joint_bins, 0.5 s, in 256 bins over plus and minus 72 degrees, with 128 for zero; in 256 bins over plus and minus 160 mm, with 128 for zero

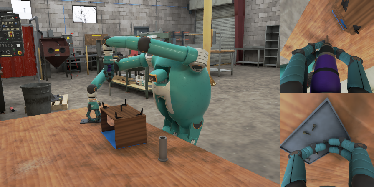R joints 64 65 -79 83 -93 59 93, 483 -336 762, 4 9 -100, -49 87 5, 6, tips 0 -12 129, 12 11 130, -12 11 131. L joints 121 2 -77 50 -71 92 114, 407 -204 1090, 2 -3 -100, 76 64 -1, 21, tips 0 19 144, 12 -20 146, -12 -18 146. Torso joints 485. Base. Camera 1099 1338 1319, -51 -84 -20, -85 52 -3

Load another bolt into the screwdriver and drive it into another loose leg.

128 128 128 128 128 128 128 0 128 132 125 128 125 126 128 125 126 128 128 128 128 128 128 128 12 128 128 128 128 128 128 128 128 128 128 128 128 128
